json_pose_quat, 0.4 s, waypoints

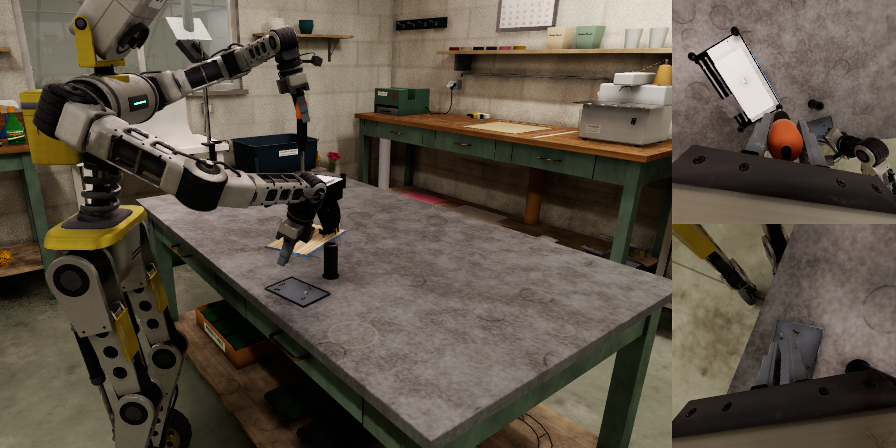R 445 -39 850, -34 12 -93, 33 94 1, 11. L 488 201 1178, 24 8 -97, 31 -95 0, 34. Base. Camera 567 -1196 1336, 1 95 -32, 100 -1 0
{"right": {"position": [0.445, -0.039, 0.850], "rotation": [0.182, -0.162, -0.969, -0.034], "gripper": 0.011}, "left": {"position": [0.488, 0.201, 1.178], "rotation": [0.020, -0.979, -0.157, -0.125], "gripper": 0.034}, "base": [0.000, 0.000, 0.000]}

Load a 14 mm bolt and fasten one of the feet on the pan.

{"right": {"position": [0.459, -0.040, 0.851], "rotation": [0.095, 0.058, -0.994, 0.000]}, "left": {"position": [0.489, 0.205, 1.170], "rotation": [0.023, -0.979, -0.162, -0.125], "gripper": 0.024}}
